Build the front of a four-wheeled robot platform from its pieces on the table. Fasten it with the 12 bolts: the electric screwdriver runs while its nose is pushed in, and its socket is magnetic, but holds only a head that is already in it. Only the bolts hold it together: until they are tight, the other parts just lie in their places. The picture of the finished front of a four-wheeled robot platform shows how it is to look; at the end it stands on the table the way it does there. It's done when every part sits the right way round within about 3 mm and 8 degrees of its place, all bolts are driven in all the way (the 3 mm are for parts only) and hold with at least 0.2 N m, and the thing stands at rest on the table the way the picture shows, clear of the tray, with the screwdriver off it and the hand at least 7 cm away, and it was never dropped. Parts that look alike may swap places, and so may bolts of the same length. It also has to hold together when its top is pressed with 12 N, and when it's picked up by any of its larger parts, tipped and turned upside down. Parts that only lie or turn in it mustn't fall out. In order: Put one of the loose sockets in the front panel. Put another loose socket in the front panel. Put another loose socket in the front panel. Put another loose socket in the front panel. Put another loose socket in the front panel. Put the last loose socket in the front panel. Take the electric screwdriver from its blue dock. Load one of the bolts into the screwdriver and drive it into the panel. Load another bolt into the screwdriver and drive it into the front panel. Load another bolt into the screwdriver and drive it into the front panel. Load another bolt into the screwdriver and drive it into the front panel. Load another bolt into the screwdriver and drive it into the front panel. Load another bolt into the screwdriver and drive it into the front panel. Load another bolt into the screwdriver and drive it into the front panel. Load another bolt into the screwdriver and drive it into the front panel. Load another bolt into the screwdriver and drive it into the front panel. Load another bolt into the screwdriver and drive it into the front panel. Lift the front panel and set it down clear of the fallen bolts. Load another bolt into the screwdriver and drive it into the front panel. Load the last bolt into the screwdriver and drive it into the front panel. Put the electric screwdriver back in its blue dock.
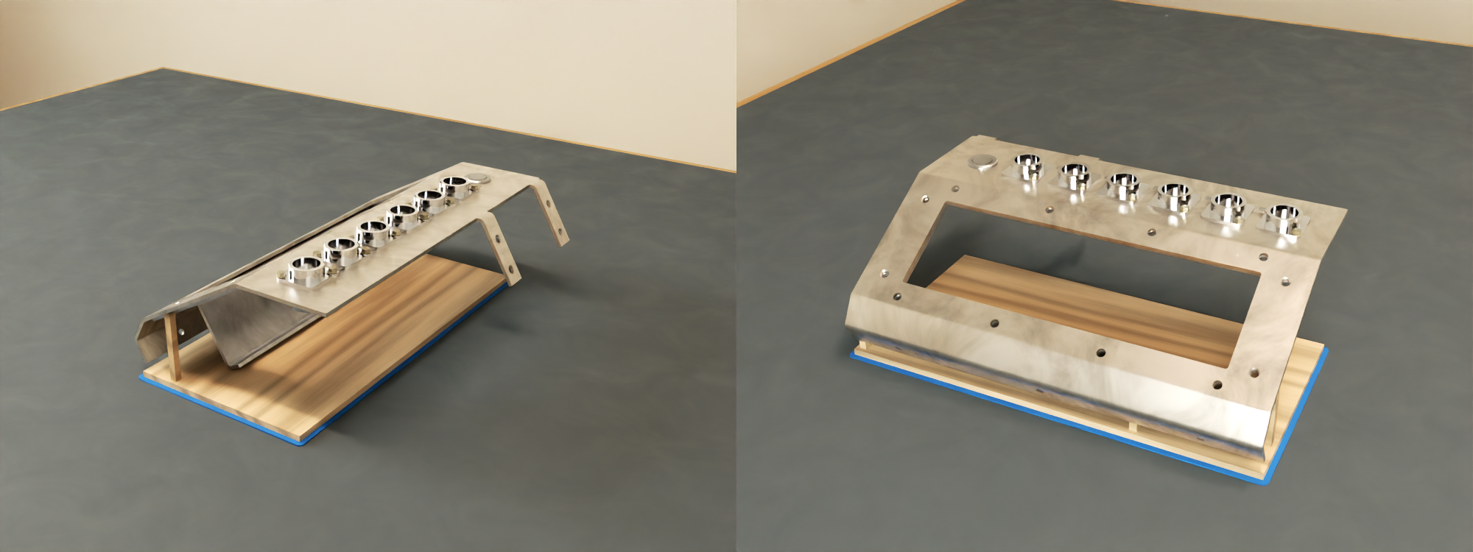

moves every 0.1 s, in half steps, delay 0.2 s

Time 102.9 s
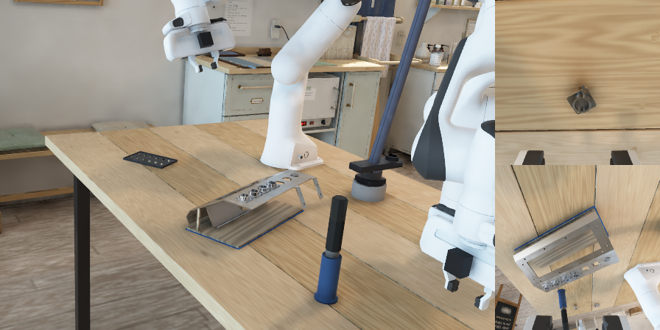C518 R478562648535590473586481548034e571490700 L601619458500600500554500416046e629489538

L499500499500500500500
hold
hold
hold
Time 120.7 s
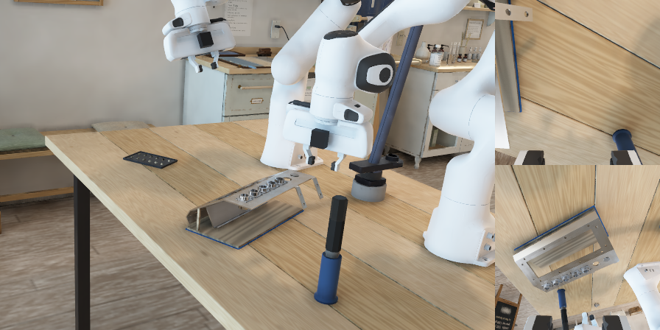C518 R478562648535590473586481548034e571490700 L553594549499600502589502454046e650485590

L566484408497474497500
L567490410500472497500e497506521
L569496411499472499500
L571502414499472499500
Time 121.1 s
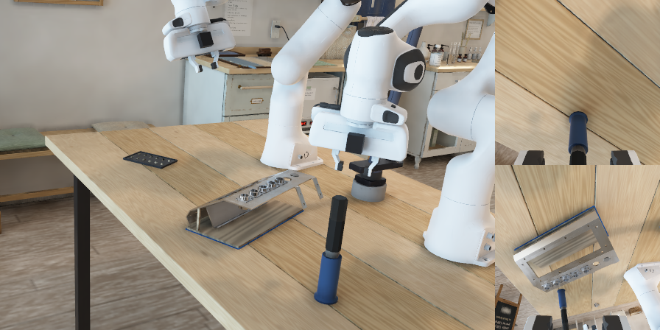C518 R478562648535590473586481548034e571490700 L567590530499600501596501472046e653487594

L574506416499472499500
L574512416498474496500
L574516416498474496500
L577522419499472499500
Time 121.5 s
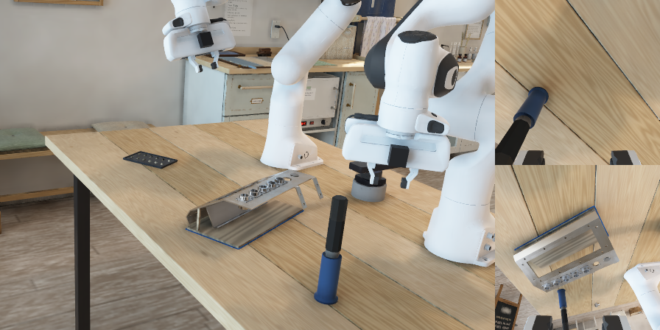C518 R478562648535590473586481548034e571490700 L580591514499600502599501489046e650487595

L580524422499472499500
L583528427497474497500
L585532431497474497500
L587534436499474499500
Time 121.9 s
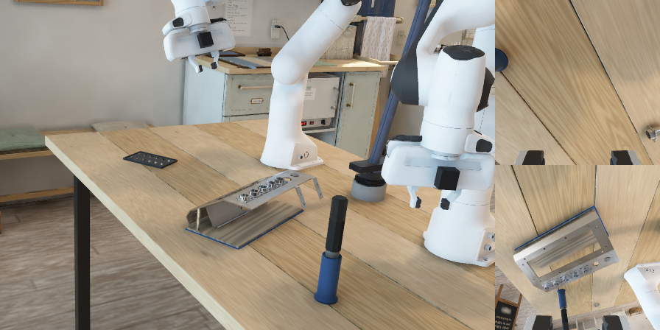C518 R478562648535590473586481548034e571490700 L596595498499600502600501509046e644484588

L588536437499474499500
L588542437497474497500
L584550439499474499500
L583552443499474499500
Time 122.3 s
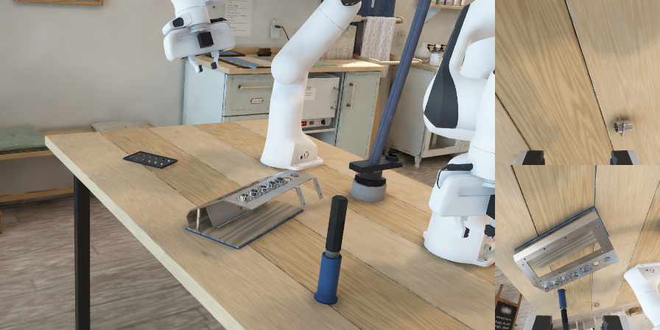C518 R478562648535590473586481548034e571490700 L616602482499600501596500529046e640482572

L583552446499476499500
L580550449497478497500
L572546455499480499500
L554534468499484499500
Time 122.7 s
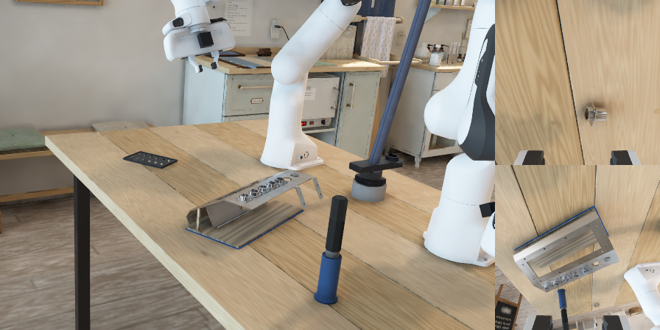C518 R478562648535590473586481548034e571490700 L632611472499600501590500544046e640483557

L536524479499490499500
L518512489
hold
hold
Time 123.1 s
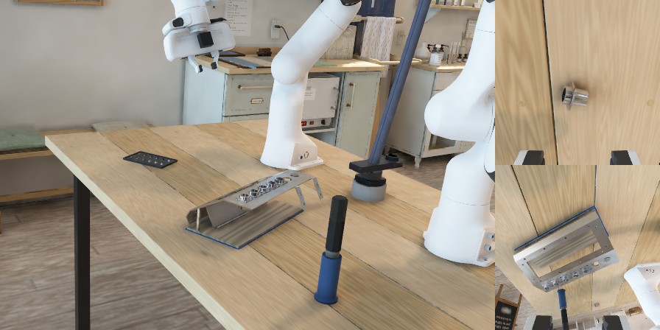C518 R478562648535590473586481548034e571490700 L643619465499600501584500554046e641485545

L500500500
hold
hold
hold
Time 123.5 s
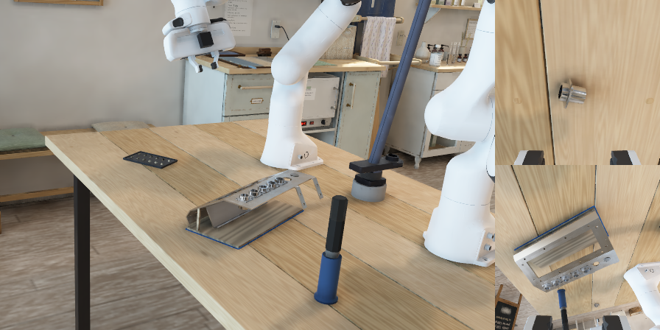C518 R478562648535590473586481548034e571490700 L644619464500600500584500555046e641486544

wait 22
L500500500500502500500
L501504499500512500500
L501508499499528501500
L504516498499552504500
L504522498496574507500
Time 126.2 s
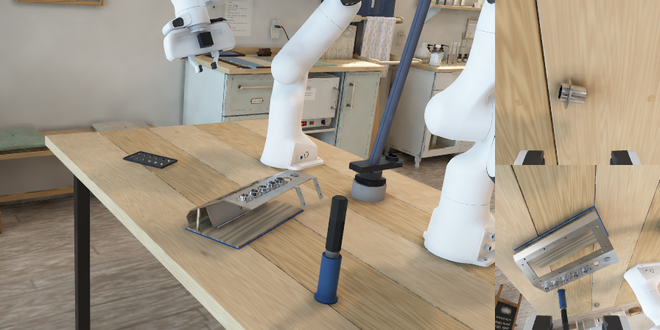C518 R478562648535590473586481548034e571490700 L644620464500600500587500549046e641486544

L506528500495584506500
L504530498492588506500e516512471
L504530498492590506500
L506528500490590507500
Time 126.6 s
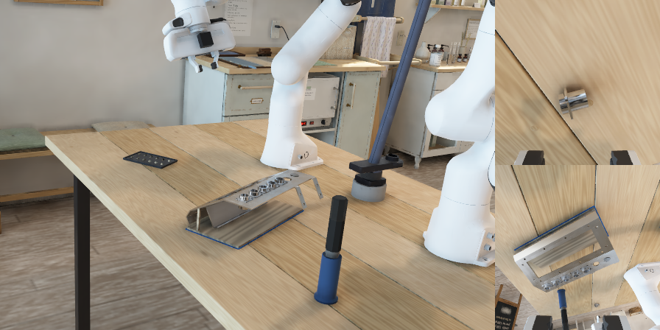C518 R478562648535590473586481548034e571490700 L645625464495600499600505496046e641487540

L506528500489590506500
L507530498486590506500
L504530498485588505500
L504526498486582503500
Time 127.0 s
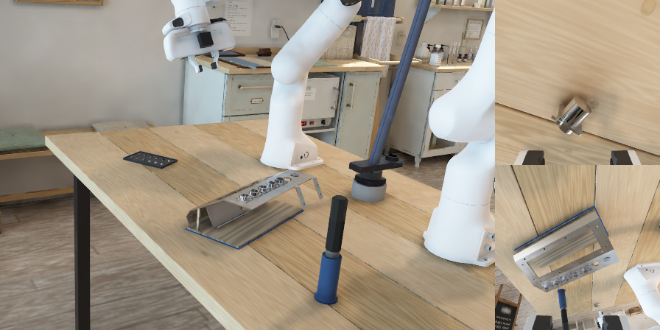C518 R478562648535590473586481548034e571490700 L646631464488599497575507434046e646490534

L503520500489562503500e536514484
L503512500492538503500
L500506500496518502500
hold
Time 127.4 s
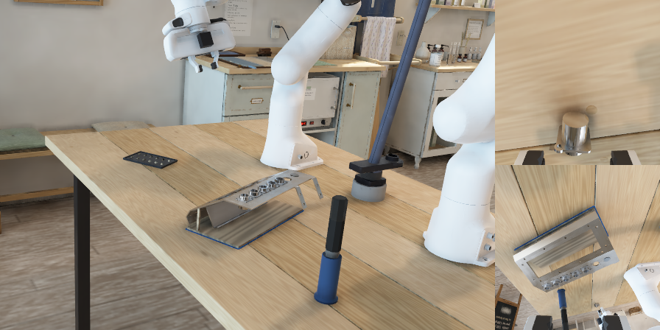C518 R478562648535590473586481548034e571490700 L647636463483598495528500404046e654494529

hold
hold
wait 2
L500502500
L499512501
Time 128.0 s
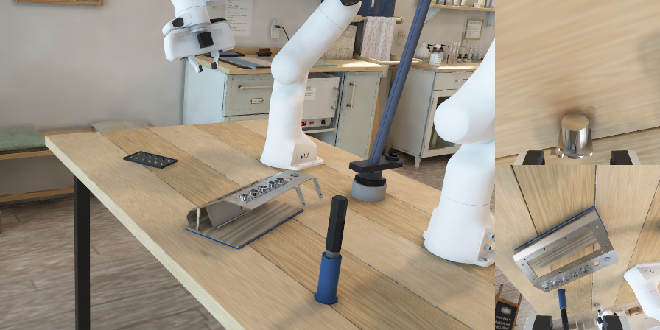C518 R478562648535590473586481548034e571490700 L647636463483598495526500403046e654494529

L494522503
L493532502501500499500
L491532498
L494528497
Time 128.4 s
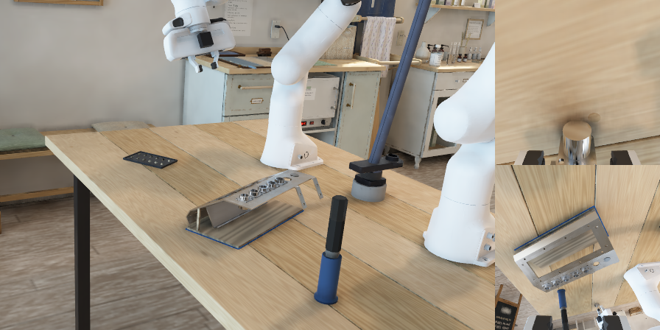C518 R478562648535590473586481548034e571490700 L646640463483598496526500403046e655496525

L497518497
L497510500
hold
L500500500
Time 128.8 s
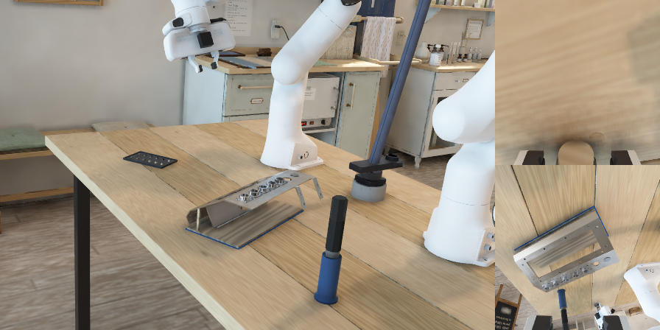C518 R478562648535590473586481548034e571490700 L645645463483598496526500403046e656499521

L500500500500500500460
L500500500500500500460
L500500500500500500460
L500500500500500500460
L500500500500500500471
